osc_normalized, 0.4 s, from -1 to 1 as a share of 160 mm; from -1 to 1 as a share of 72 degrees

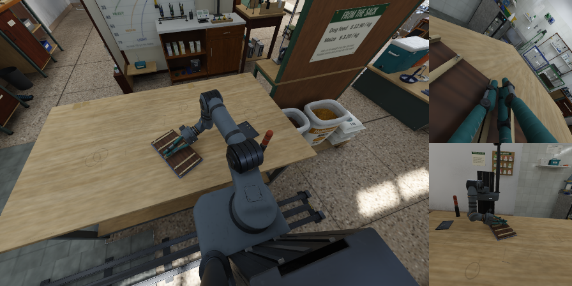R 498 296 45, -29 91 -29, -9 28 96, 14. Base. Camera 8 148 778, 54 -16 -83, -29 -96 0

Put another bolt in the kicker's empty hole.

[0.025, -0.120, 0.128, -0.013, 0.007, -0.004, 0.78, 0.000, 0.000, 0.000]
